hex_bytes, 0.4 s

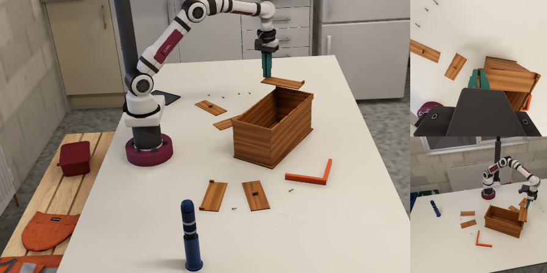R 176 778 1827, 0 100 0, 85 1 -53, 5. Camera 975, -4 49 87, 100 8 0

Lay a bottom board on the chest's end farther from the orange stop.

77794A8DB8058088BBFFF
